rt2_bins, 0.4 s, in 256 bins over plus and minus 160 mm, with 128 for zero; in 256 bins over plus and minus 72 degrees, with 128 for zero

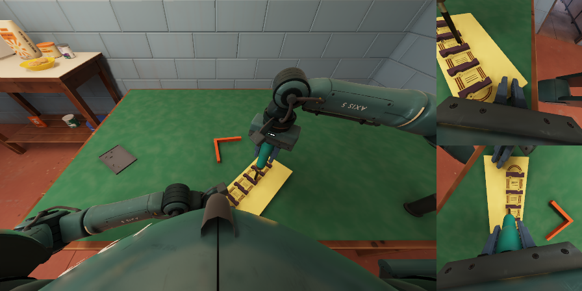R 380 -139 172, 0 0 -100, 50 86 0, 35. L 250 -60 32, 0 -77 -64, -100 0 0, 10. Base. Head 0 48. Camera 108 0 516, 67 0 -74, 0 -100 0

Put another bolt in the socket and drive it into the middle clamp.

0 128 128 123 128 128 128 253 128 128 126 128 128 128 232 128 128 128 128 128
